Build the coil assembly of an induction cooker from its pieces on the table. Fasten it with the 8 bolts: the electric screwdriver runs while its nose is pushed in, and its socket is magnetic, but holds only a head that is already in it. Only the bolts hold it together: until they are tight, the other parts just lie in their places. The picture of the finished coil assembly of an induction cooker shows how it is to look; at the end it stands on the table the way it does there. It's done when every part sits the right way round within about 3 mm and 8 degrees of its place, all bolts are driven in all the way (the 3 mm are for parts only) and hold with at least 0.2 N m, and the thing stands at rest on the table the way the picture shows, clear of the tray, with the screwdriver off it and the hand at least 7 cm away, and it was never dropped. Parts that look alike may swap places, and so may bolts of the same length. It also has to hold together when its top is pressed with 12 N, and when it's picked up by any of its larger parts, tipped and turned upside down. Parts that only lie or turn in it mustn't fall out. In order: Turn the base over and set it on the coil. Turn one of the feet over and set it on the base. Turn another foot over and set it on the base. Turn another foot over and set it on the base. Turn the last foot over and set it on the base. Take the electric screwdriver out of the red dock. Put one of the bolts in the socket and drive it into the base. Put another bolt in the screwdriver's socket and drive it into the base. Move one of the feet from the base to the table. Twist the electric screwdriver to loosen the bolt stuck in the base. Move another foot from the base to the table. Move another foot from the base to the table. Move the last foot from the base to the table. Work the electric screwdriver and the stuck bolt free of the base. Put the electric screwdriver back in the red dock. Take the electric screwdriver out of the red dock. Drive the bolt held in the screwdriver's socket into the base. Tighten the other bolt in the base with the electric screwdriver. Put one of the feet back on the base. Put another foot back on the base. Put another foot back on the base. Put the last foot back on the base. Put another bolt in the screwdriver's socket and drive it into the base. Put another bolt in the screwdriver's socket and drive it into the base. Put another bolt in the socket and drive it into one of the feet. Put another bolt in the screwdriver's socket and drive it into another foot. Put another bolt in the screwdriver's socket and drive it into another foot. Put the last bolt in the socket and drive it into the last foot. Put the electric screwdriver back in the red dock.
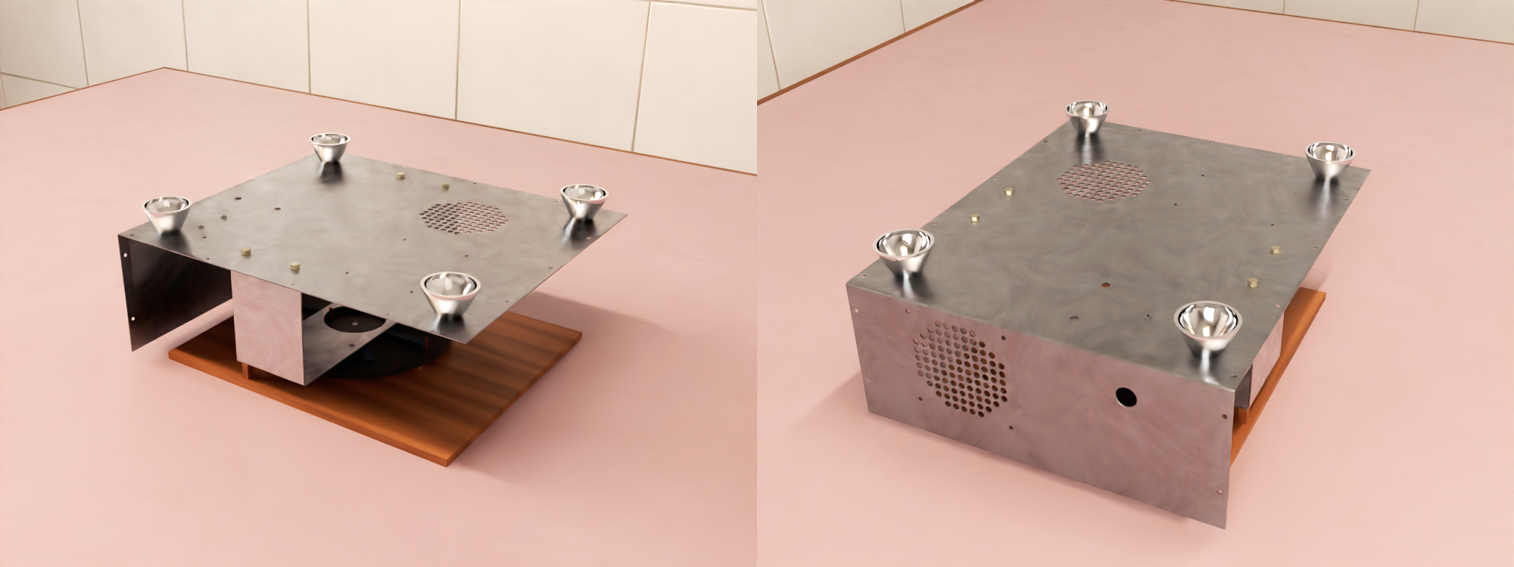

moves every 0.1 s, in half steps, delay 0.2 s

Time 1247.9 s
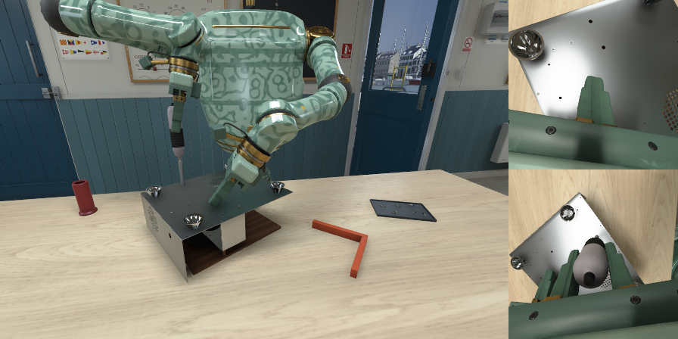C521 R452530395479597487472507596031e393463409 L478564364439579497493499600000e556509422

hold
hold
hold
hold
hold
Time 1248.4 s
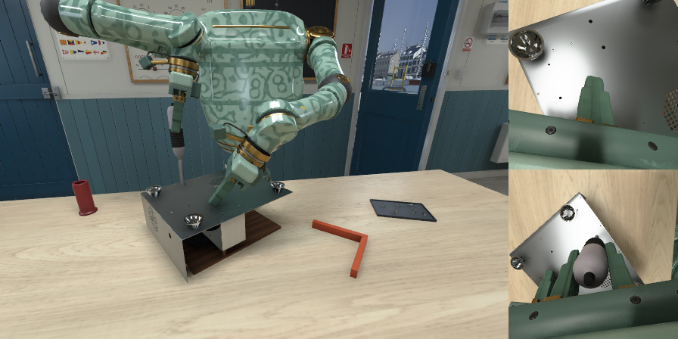C521 R452530395479597488472506596031e393463409 L478564364439579497493499600000e556509422

hold
hold
hold
hold
hold
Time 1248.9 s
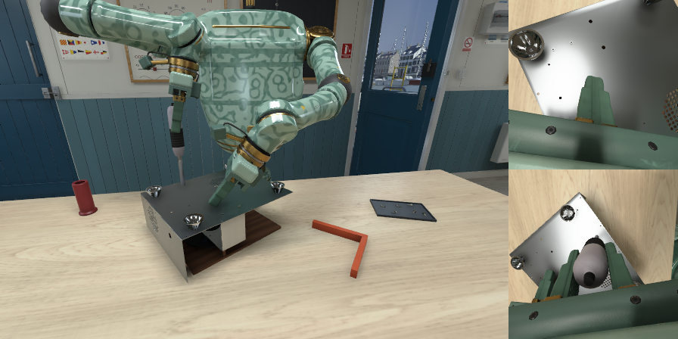C521 R452530395479597488472506596031e393463409 L478564364439579497493499600000e556509422

hold
hold
hold
hold
hold
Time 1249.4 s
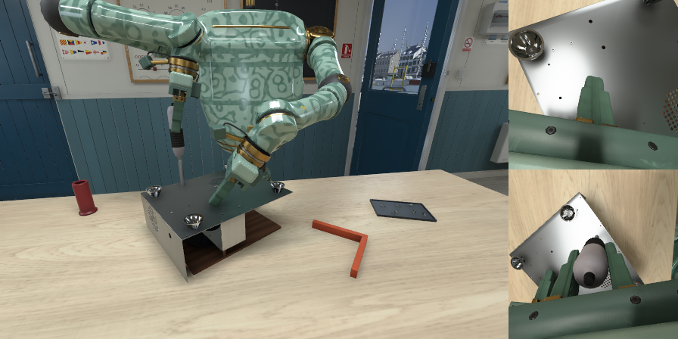C521 R452530395479597487472506596031e393463409 L478564364439579497493499600000e556509422

hold
hold
hold
hold
hold
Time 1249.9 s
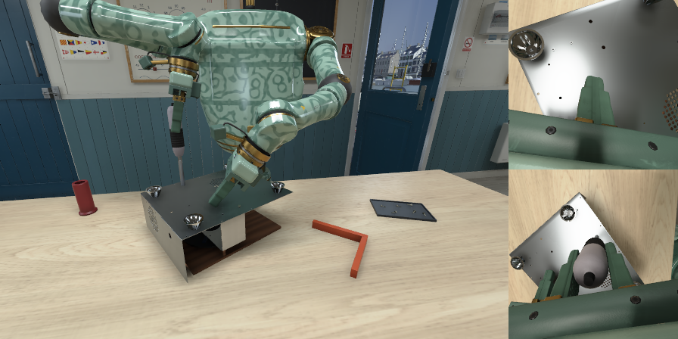C521 R452530395479597487472506596031e393463409 L478564364439579497493499600000e556509422

hold
hold
hold
hold
hold
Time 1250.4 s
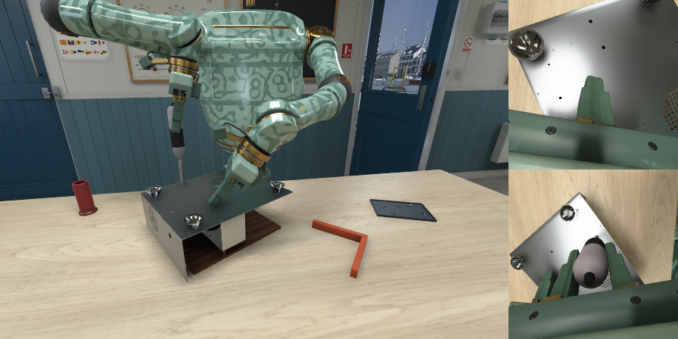C521 R452530395479597487472507596031e393463409 L478564364439579497493499600000e556509422

hold
hold
hold
hold
hold
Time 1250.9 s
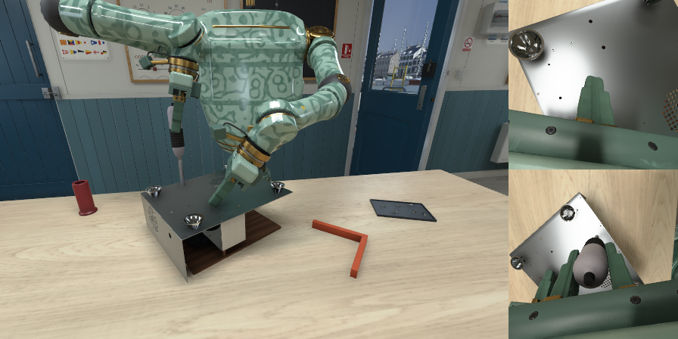C521 R452530395479597488472506596031e393463409 L478564364439579497493499600000e556509422

hold
hold
hold
hold
hold
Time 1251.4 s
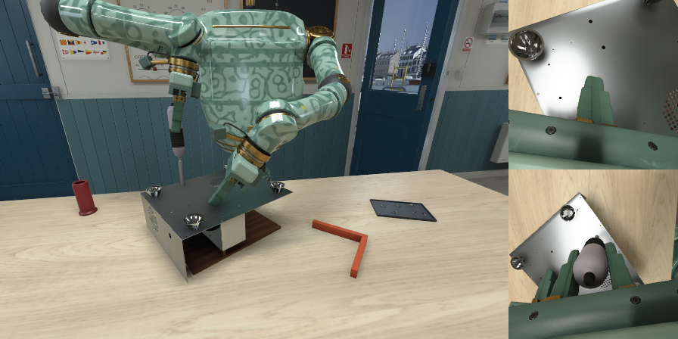C521 R452530395479597488472506596031e393463409 L478564364439579497493499600000e556509422

hold
hold
hold
hold
hold
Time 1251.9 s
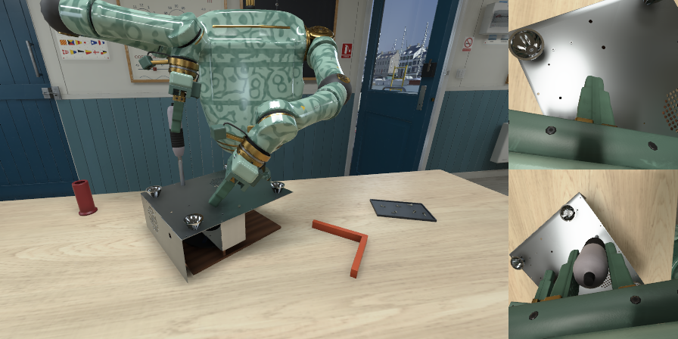C521 R452530395479597488472506596031e393463409 L478564364439579497493499600000e556509422

hold
hold
hold
hold
hold
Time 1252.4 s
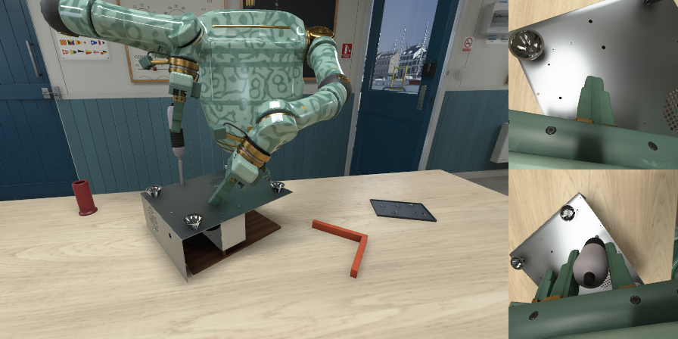C521 R452530395479597487472506596031e393463409 L478564364439579497493499600000e556509422

hold
hold
hold
hold
hold
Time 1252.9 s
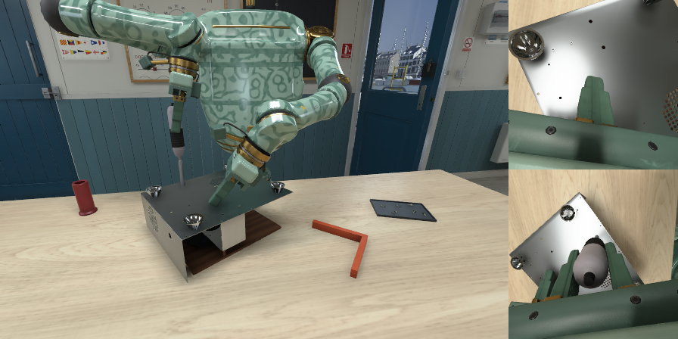C521 R452530395479597487472506596031e393463409 L478564364439579497493499600000e556509422

hold
hold
hold
hold
hold
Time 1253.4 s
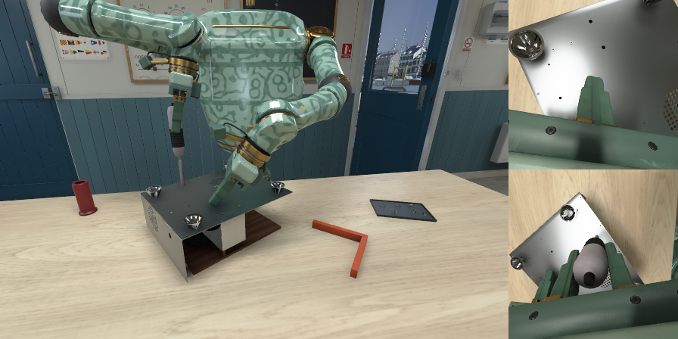C521 R452530395479597488472506596031e393463409 L478564364439579497493499600000e556509422

hold
hold
hold
hold
hold
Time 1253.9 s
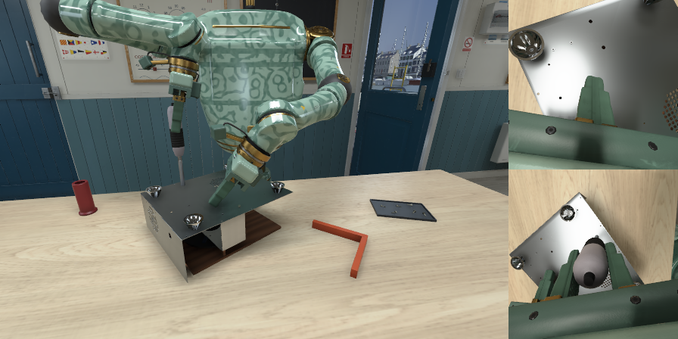C521 R452530395479597487472506596031e393463409 L478564364439579497493499600000e556509422

hold
hold
hold
hold
hold
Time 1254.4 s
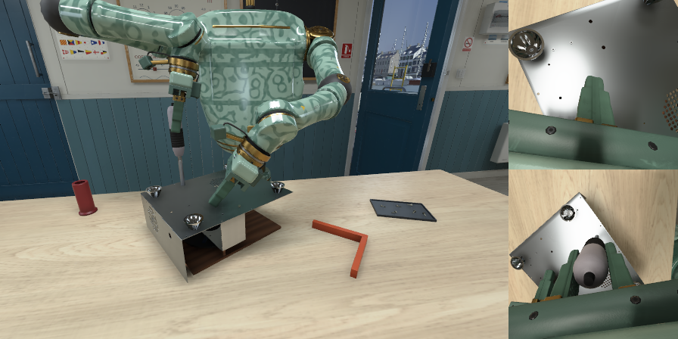C521 R452530395479597488472506596031e393463409 L478564364439579497493499600000e556509422

hold
hold
hold
hold
hold
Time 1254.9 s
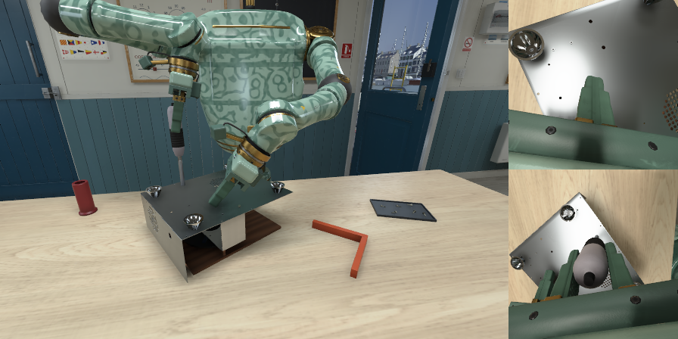C521 R452530395479597488472506596031e393463409 L478564364439579497493499600000e556509422

hold
hold
hold
hold
hold
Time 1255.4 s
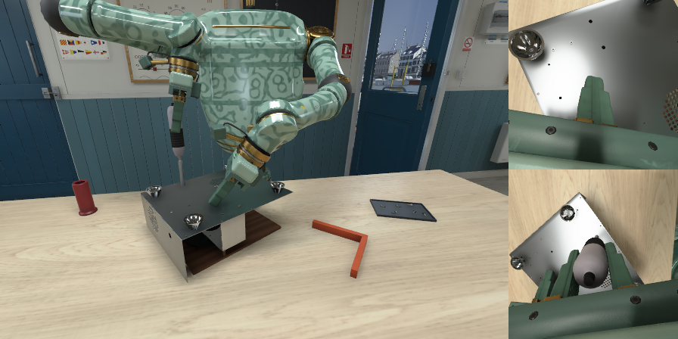C521 R452530395479597488472506596031e393463409 L478564364439579497493499600000e556509422

hold
hold
hold
hold
hold
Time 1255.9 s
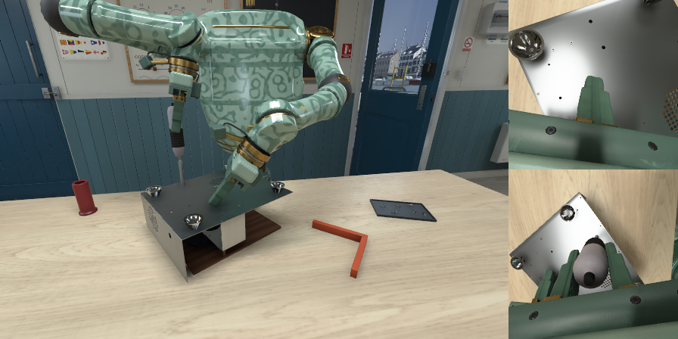C521 R452530395479597487472506596031e393463409 L478564364439579497493499600000e556509422

hold
hold
hold
hold
hold
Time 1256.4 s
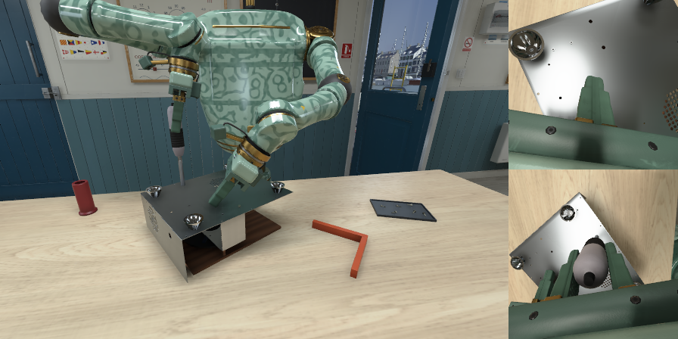C521 R452530395479597488472506596031e393463409 L478564364439579497493499600000e556509422

hold
hold
hold
hold
hold
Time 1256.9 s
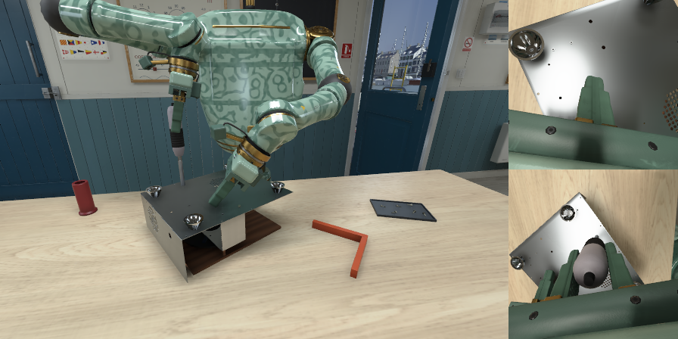C521 R452530395479597488472506596031e393463409 L478564364439579497493499600000e556509422

hold
hold
hold
hold
hold
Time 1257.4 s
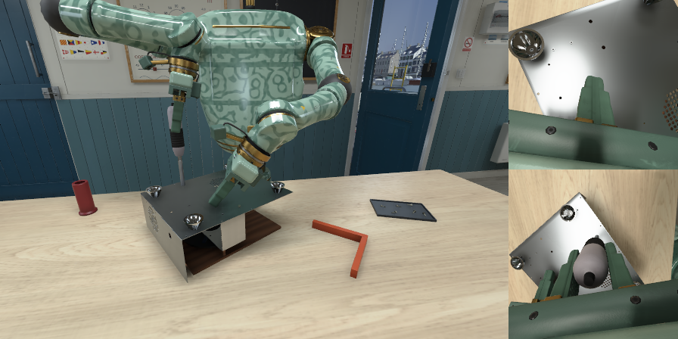C521 R452530395479597487472506596031e393463409 L478564364439579497493499600000e556509422

hold
hold
hold
hold
hold
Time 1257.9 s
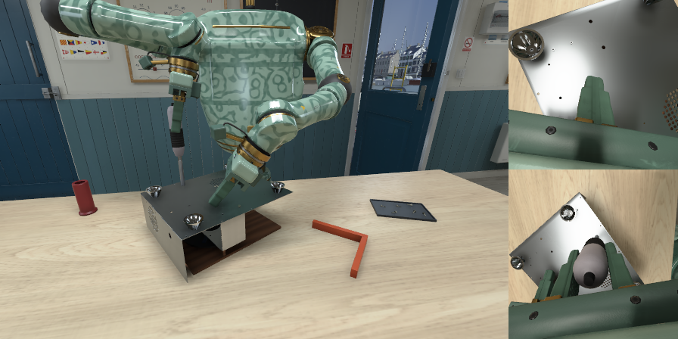C521 R452530395479597488472506596031e393463409 L478564364439579497493499600000e556509422

hold
hold
hold
hold
hold
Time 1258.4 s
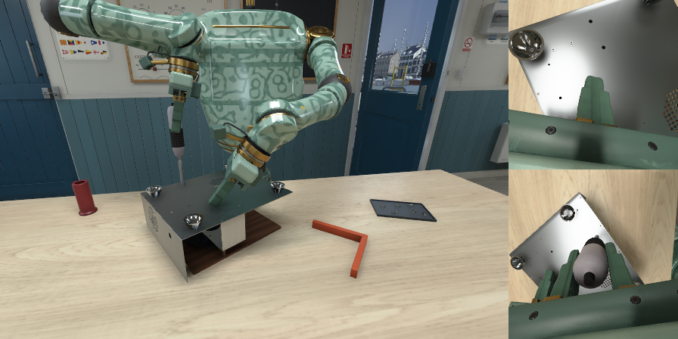C521 R452530395479597488472506596031e393463409 L478564364439579497493499600000e556509422

hold
hold
hold
hold
L500498500
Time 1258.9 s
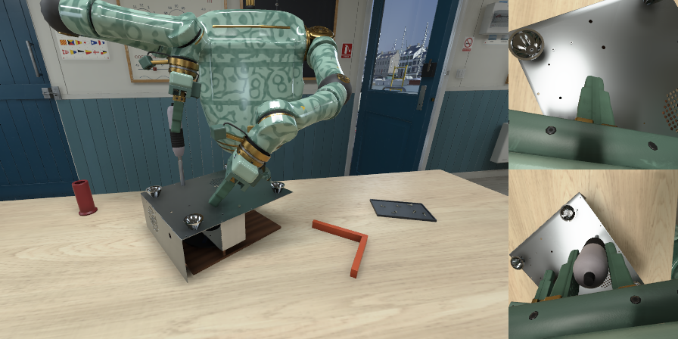C521 R452530395479597488472506596031e393463409 L478564364439579497493499600000e556509422

L501492502
L502482503
L502474503
L499470505500502500500
L492476521499506498500
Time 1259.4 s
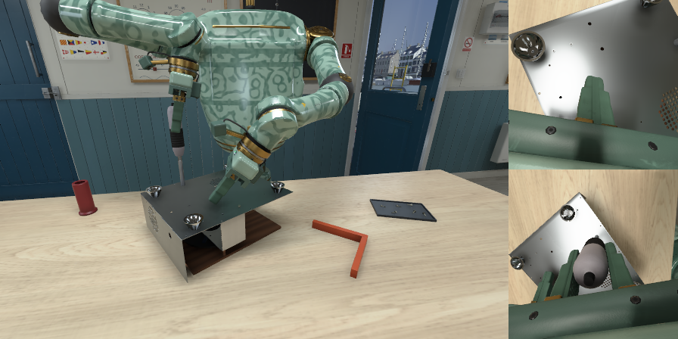C521 R452530395479597488472506596031e393463409 L478561365439579497493499600000e558508422

L483488538499510498500
L475496559499516498500
L472500577499522498500
L471500587501526497500
L470498590501528497500
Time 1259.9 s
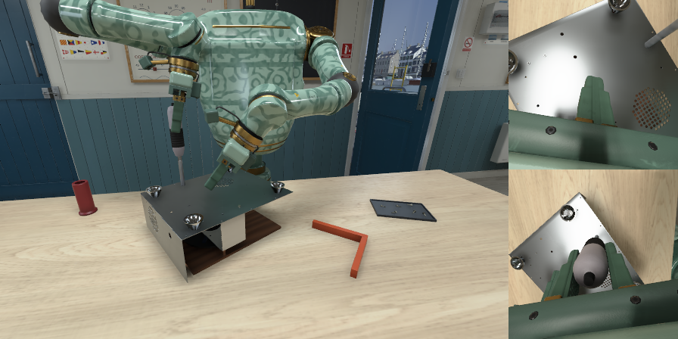C521 R452530395479597488472506596031e393463409 L473558377440580503505500600000e561509422

L471498585499526498500
L476500573500522500500
L483510557500518500500
L489518537500512500500
L495522519
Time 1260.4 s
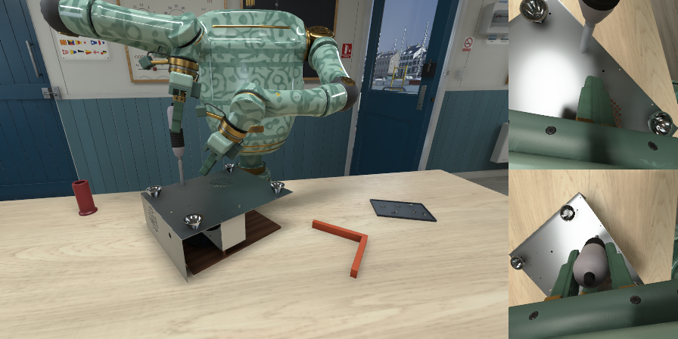C521 R452530395479597488472506596031e393463409 L466559397443581515527501596000e561512424

L501522509
L502514503
hold
hold
hold
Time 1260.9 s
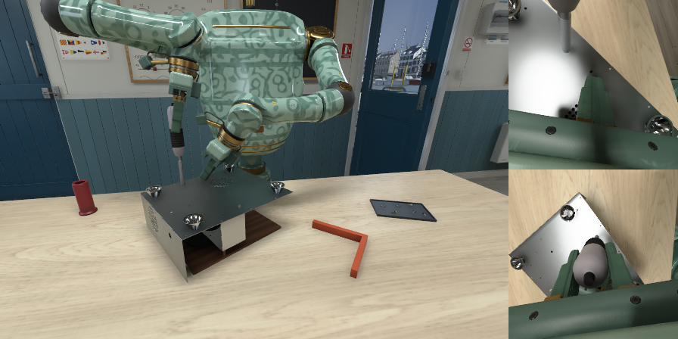C521 R452530395479597488472506596031e393463409 L466563400444581517529500596000e560514425

hold
hold
hold
hold
hold
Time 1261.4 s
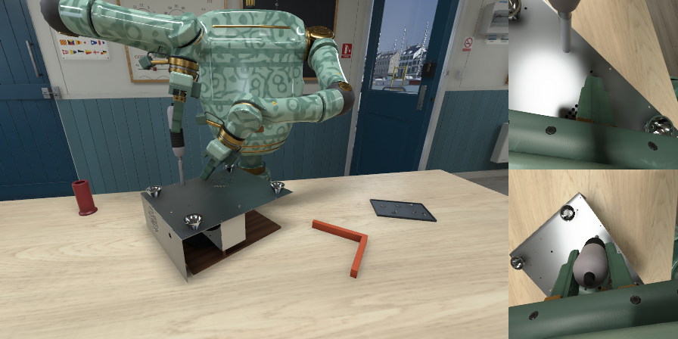C521 R452530395479597488472506596031e393463409 L466563400444581517529500596000e560514425

hold
L499502503
L499504503
L499506503
L499506503
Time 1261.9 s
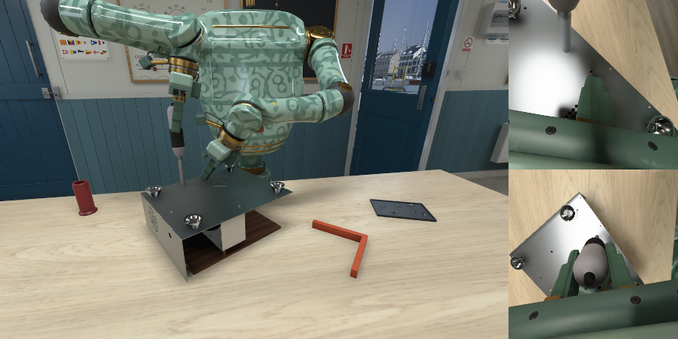C521 R452530395479597488472506596031e393463409 L466564400444581517529500596000e560515426

L499504503502500499500
L498506504
L497508502
L497510502
hold
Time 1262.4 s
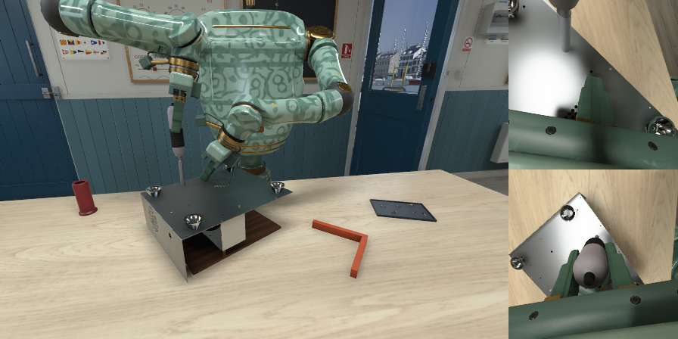C521 R453530395479597488472506596031e393463409 L466564400444581517529500596000e560515426

hold
hold
hold
hold
hold
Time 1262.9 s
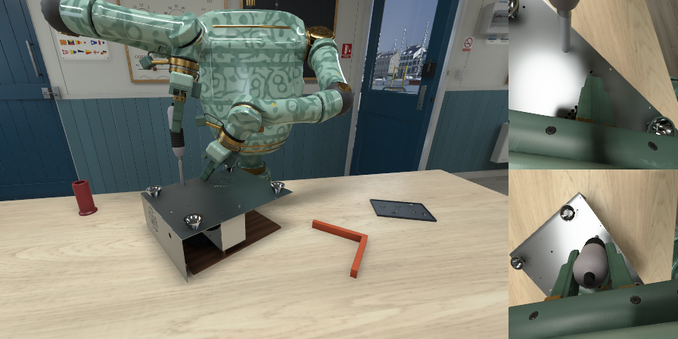C521 R453530395479597487472506596031e393463409 L466564400444581517529500596000e560515426

hold
L498510504
L498512504
hold
hold
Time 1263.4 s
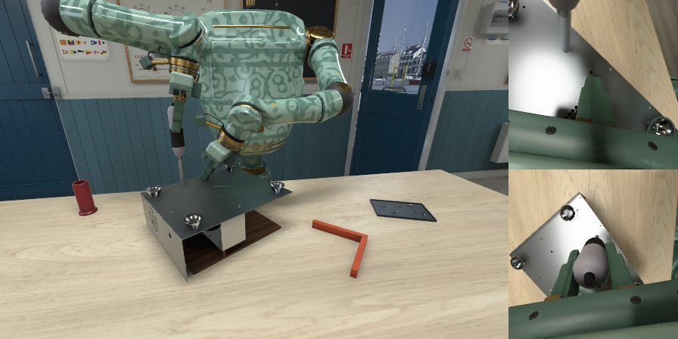C521 R453530395479597487472506596031e393463409 L466564400443581517529500596000e560515426

hold
L498514504
hold
hold
hold
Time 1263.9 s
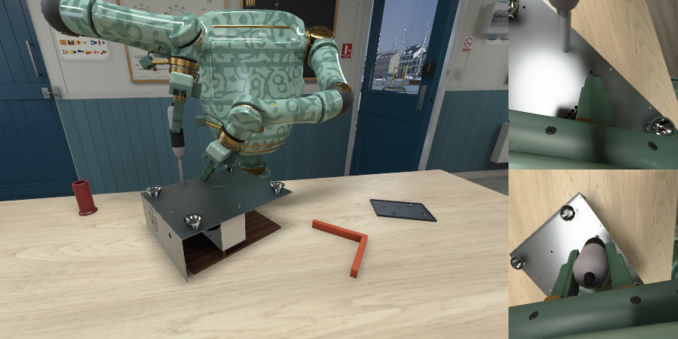C521 R453530395479597487472506596031e393463409 L466564400443581517529500596000e560515426

hold
hold
hold
hold
hold
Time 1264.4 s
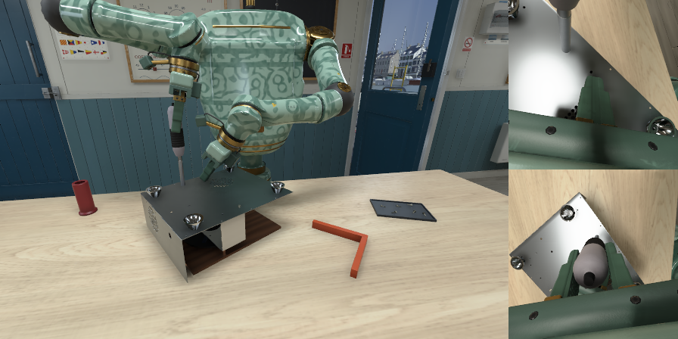C521 R453530395479597487472506596031e393463409 L465564400443581517529500596000e560515426

hold
hold
hold
L499514505
hold
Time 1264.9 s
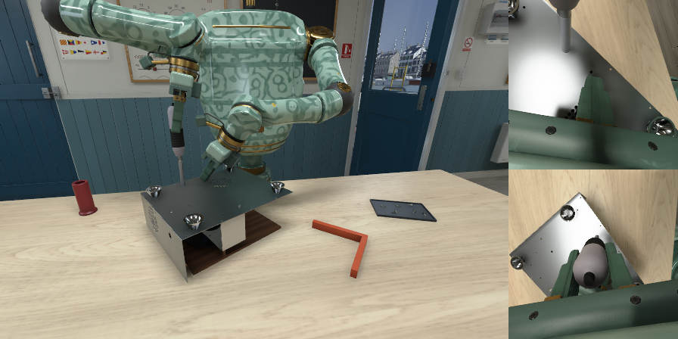C521 R453530395479597487472506596031e393463409 L465564400443581517529500596000e560515426

L499516505
hold
L498516504
hold
hold
